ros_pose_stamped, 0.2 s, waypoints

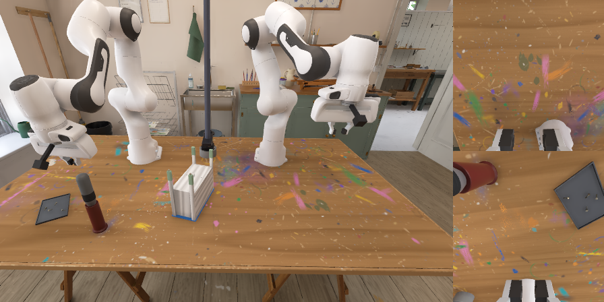R 475 -422 218, -19 3 -98, -13 -99 -1, 12. L 430 491 330, 1 0 -100, 0 -100 0, 27. Camera 1107 108 591, -89 0 -45, -1 100 1
right_pose: {position: {x: 0.4747, y: -0.4219, z: 0.2180}, orientation: {x: -0.993, y: 0.064, z: 0.095, w: 0.010}}
right_gripper: {position: 0.0118}
left_pose: {position: {x: 0.4298, y: 0.4911, z: 0.3303}, orientation: {x: 1.000, y: -0.001, z: 0.003, w: 0.002}}
left_gripper: {position: 0.0273}

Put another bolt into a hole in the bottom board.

right_pose: {position: {x: 0.4642, y: -0.4688, z: 0.1920}, orientation: {x: -0.991, y: 0.084, z: 0.104, w: 0.011}}
left_pose: {position: {x: 0.4293, y: 0.4916, z: 0.3305}, orientation: {x: 1.000, y: -0.001, z: 0.003, w: 0.001}}
